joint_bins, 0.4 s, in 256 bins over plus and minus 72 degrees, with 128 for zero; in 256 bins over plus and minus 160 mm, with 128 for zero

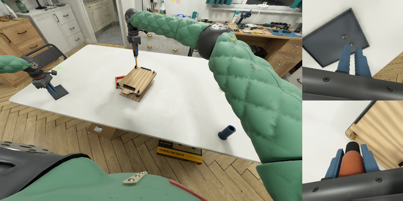R joints 95 -11 -94 51 -84 87 108, 880 330 221, 2 3 -100, -73 -68 -4, 34. L joints 13 105 -44 98 102 -59 -70, 506 834 54, -1 0 -100, -92 -39 1, 11. Torso joints 609. Camera 137 29 604, 63 15 -76, 24 -97 0

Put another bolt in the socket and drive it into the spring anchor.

128 129 128 132 128 128 131 0 128 128 128 128 128 128 128 25 128
